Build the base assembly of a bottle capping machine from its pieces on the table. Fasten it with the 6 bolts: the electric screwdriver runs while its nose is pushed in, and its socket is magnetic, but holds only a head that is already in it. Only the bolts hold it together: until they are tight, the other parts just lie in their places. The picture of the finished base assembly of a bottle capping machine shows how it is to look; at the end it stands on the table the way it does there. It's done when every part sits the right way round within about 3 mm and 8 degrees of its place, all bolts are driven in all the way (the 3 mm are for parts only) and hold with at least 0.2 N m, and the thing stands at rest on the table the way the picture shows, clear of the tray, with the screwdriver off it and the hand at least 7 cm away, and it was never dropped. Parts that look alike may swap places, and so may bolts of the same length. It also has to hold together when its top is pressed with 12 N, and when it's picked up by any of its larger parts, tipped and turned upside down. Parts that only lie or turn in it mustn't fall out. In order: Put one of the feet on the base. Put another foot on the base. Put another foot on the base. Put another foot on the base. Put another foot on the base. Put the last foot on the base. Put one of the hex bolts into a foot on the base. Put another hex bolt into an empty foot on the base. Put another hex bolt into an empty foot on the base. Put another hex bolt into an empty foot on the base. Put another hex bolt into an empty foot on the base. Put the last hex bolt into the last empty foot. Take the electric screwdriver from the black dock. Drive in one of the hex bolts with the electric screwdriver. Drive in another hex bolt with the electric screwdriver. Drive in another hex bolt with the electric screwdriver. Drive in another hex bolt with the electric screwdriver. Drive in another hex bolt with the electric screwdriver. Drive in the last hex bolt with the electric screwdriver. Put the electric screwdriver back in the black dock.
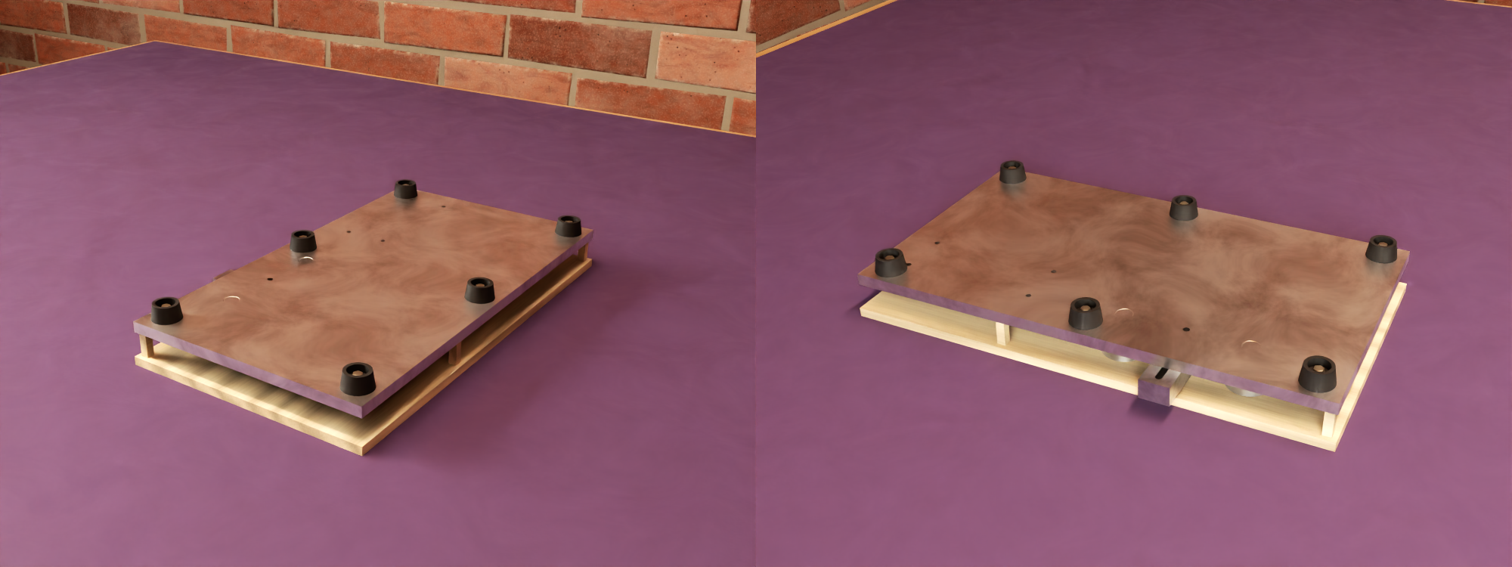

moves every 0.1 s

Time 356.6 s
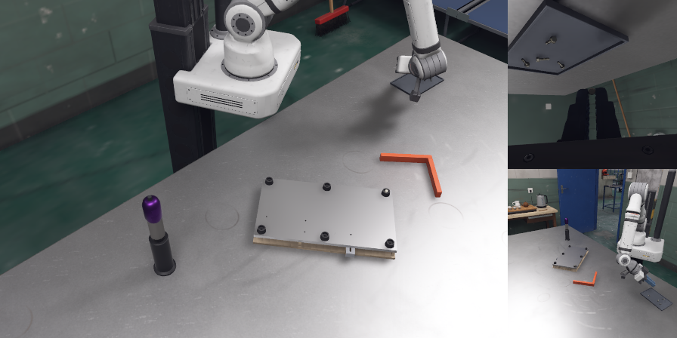C546 R622711562503556583400495507006e569593530

R475480460487506503500
R473484456486506504500
R471488454486507504500
R471490454485507505500
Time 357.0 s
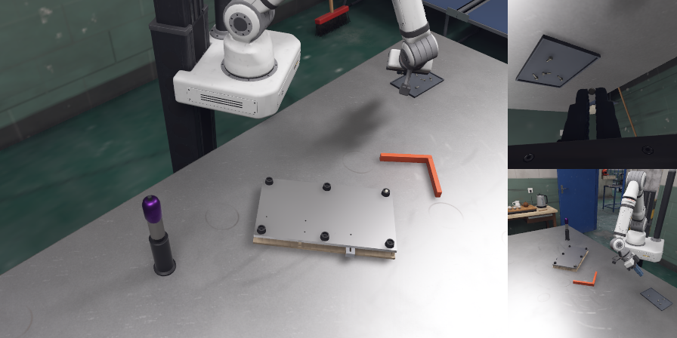C546 R612704547506569572402493516006e554581528

R470492455485507506500
R470493455486506506500
R470494455486507506500
R470495455486507507500
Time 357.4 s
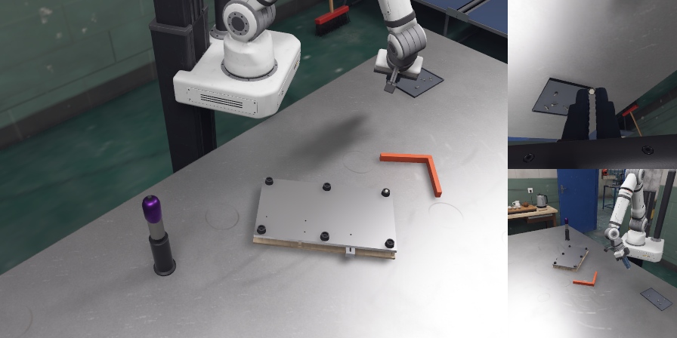C546 R600701528508582557404490527006e541573527

R471497454486507507500
R471498453486507508500
R471499452486507508500
R472500453486507508500
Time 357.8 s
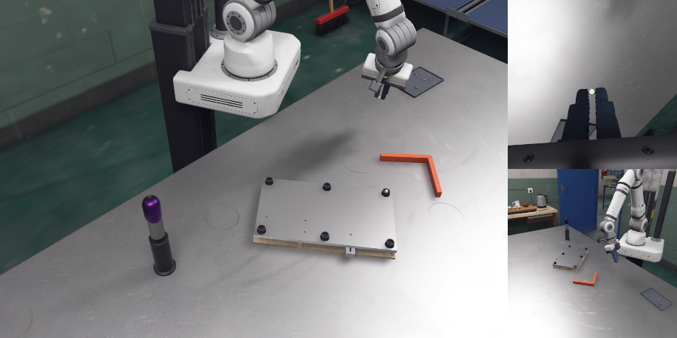C546 R586699507504592538409487540006e533570527

R472501453487508509500
R472500453487508509500
R471500452487508509500
R470502452487507510500
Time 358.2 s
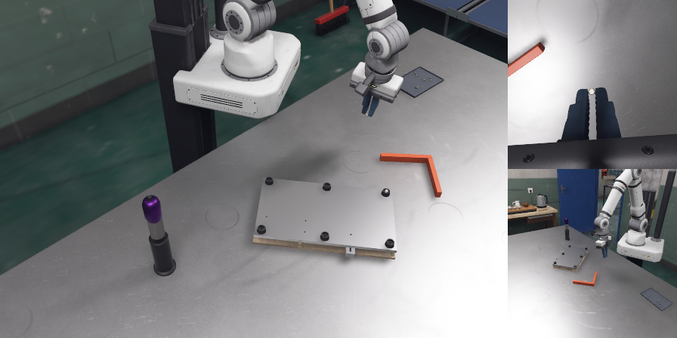C546 R575698488497598522416485552006e529569524

R470503453488507511500
R471503454488508511500
R471504454488508510500
R472507454488508511500
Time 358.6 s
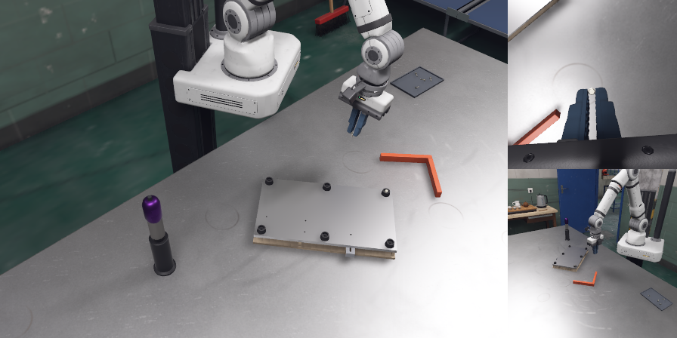C546 R562699470485599507424484563006e528571519

R473511454489508511500
R474513455490508511500
R475514460491507510500
R479516466492506509500
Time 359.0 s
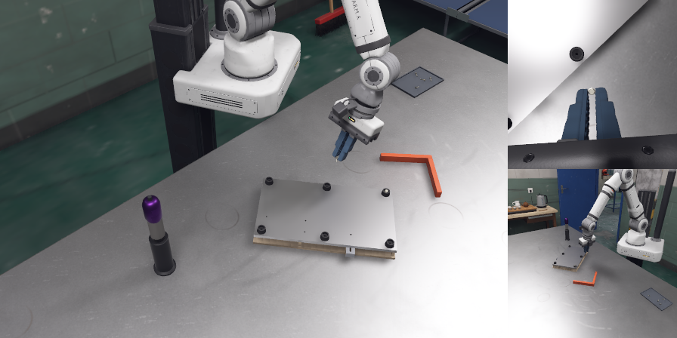C546 R551703452471596497434483573006e531576510

R485515475494504507500
R490514483496503505500
R494510490
R497507496499500502500
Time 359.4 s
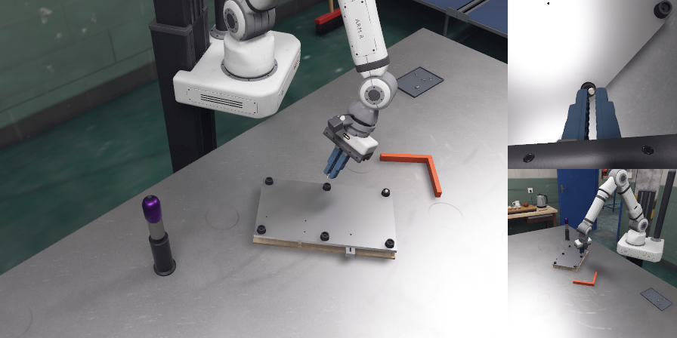C546 R546708444464593493439483577006e533580503

R499503499499500501500
R500501500
hold
hold
hold
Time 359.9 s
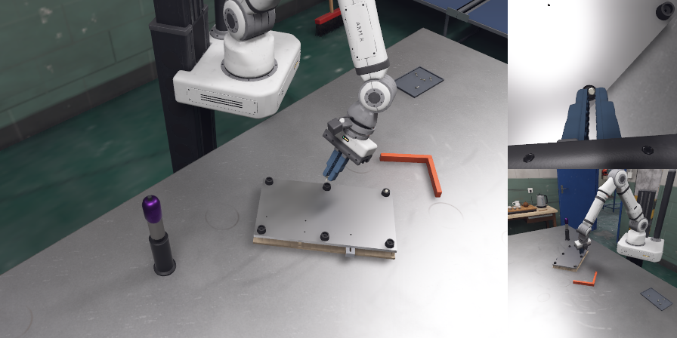C546 R546709444464593492439483578006e534581503

hold
hold
hold
hold
hold
hold
hold
hold
R500500500
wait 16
R500501500
R501505501498499498500
R502508502496498497500
R502508502496497496500
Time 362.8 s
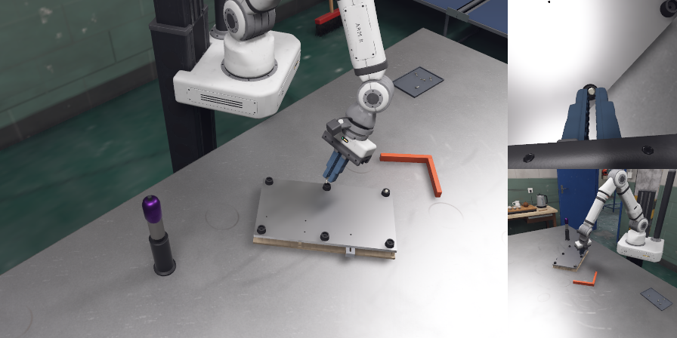C546 R547711444466593489438486577006e534581503

R502507501497498497500
R501507501498499498500
R501506501
R500503500
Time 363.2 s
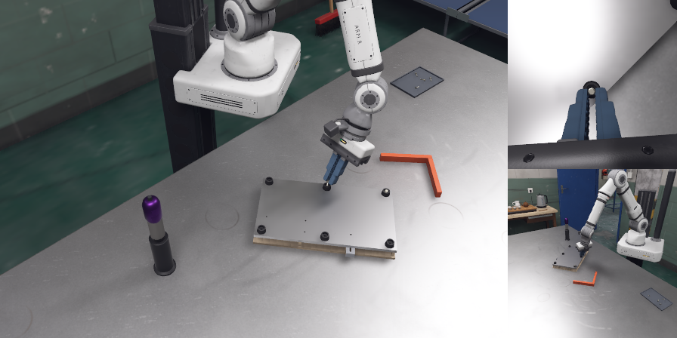C546 R547713445468594486436490576006e535581502

hold
hold
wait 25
R500501500
R500502500
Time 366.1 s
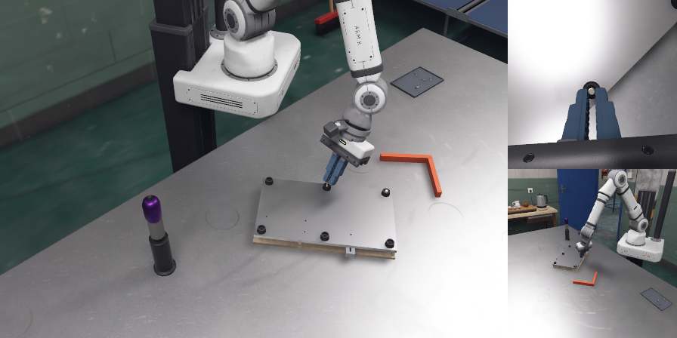C546 R547714445469594486436490576006e535582502

R500502500
R500501500
hold
hold
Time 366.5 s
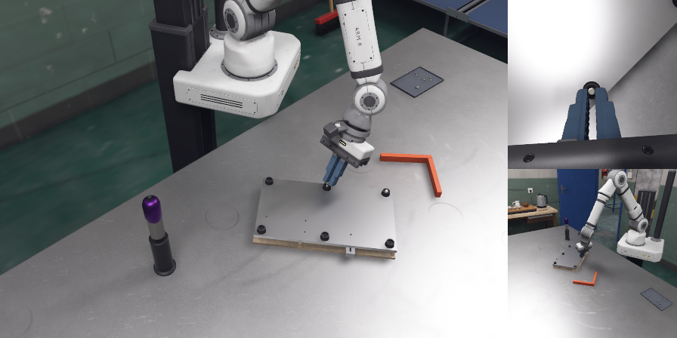C546 R547715445469594486436490576006e535582502

hold
hold
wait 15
R500501500
hold
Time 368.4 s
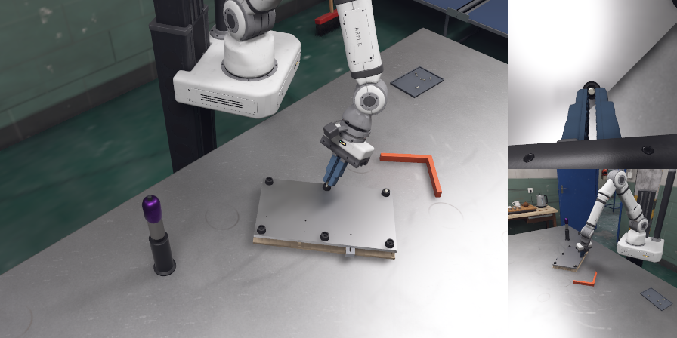C546 R547715445469594486436490576006e535582502

R500501500
R500501500500500500507
hold
R500500500
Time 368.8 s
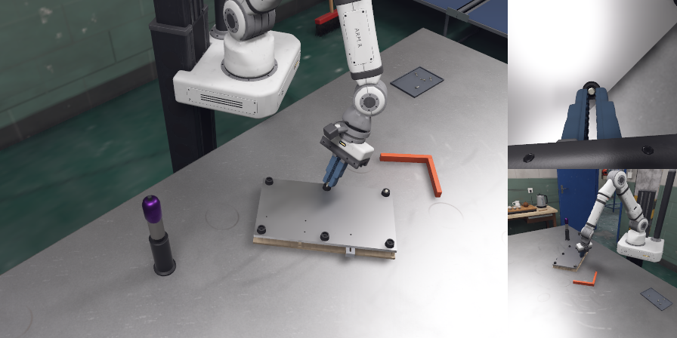C546 R547715445469594486436490576011e535582501

hold
hold
hold
hold
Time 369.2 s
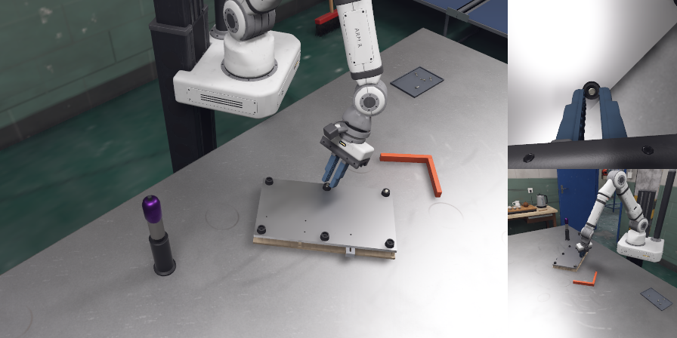C546 R547715445469594486436490576013e535582501

hold
hold
hold
hold
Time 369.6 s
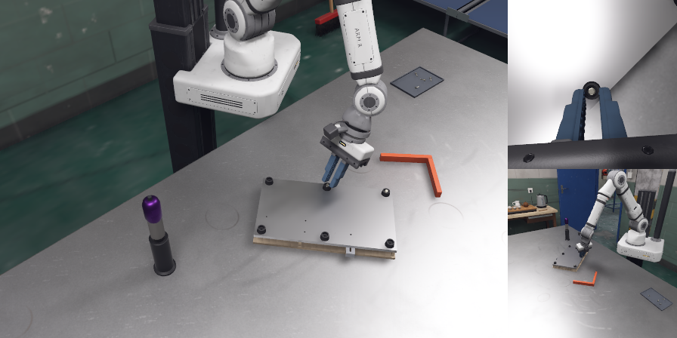C546 R547715445469594486436490576013e535582501

hold
hold
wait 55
R500497500
R500492501
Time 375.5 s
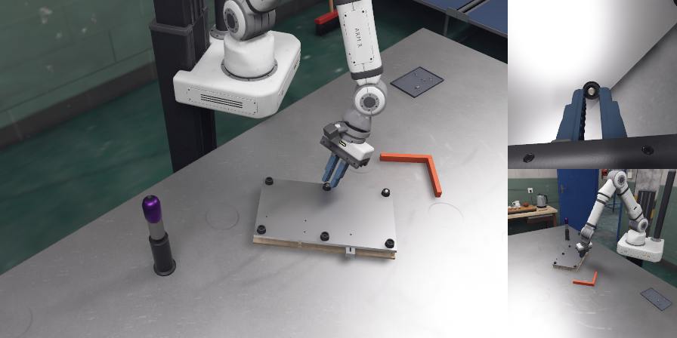C546 R547715445469594486436490576013e535582502

R503484504501500499500
R508478510503500497500
R516476521505500494500
R522477532507501491500
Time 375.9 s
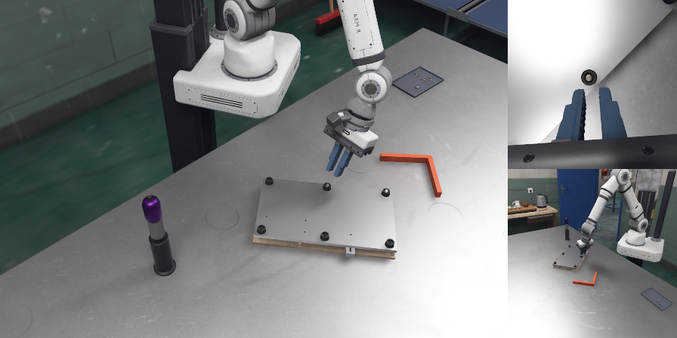C546 R549708447471595488436490576013e532577508

R528483540509501489500
R531488543510501488500
R533493544511501488500
R533494545511501488500
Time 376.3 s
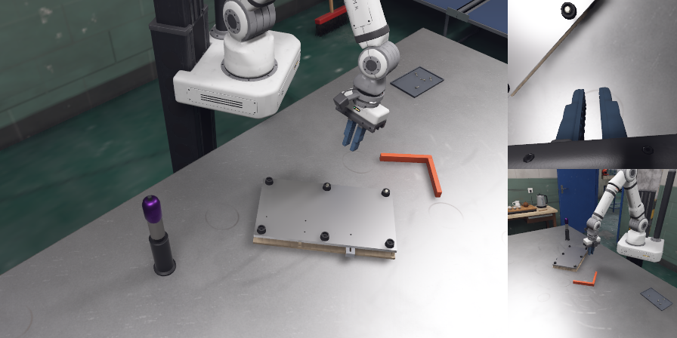C546 R562702465487599501435491576013e529572517

R533495545511501487500
R533496545511501487500
R533496544511501487500
R532497545511501487500
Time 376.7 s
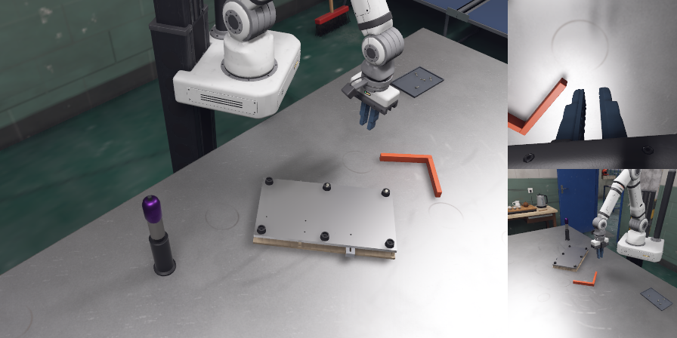C546 R575701483504599516434491575013e529570523

R532498544511501486500
R533499544511501486500
R534502544511501487500
R533504544511501487500
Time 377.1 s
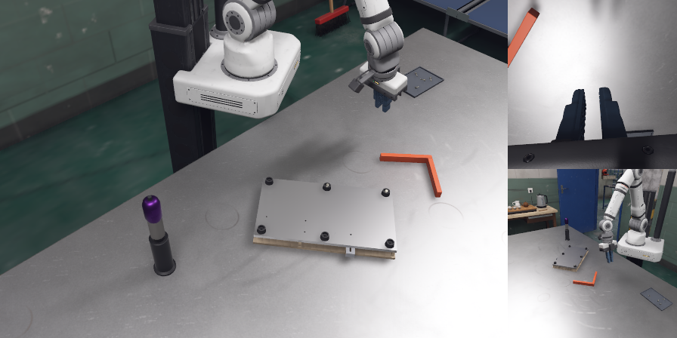C546 R588701501521593529434492574013e531569526

R533504544511501487500
R533504544511501486500
R533505546511501487500
R533507545511501487500
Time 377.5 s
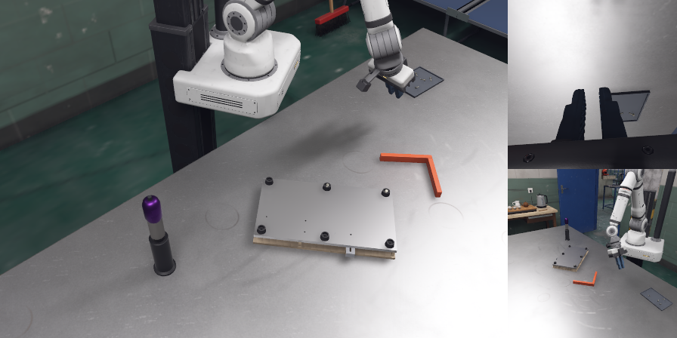C546 R601703518537583542433493574013e538572527

R532508545510501487500
R532509544510501486500
R531510545510501487500
R531513544510501487500
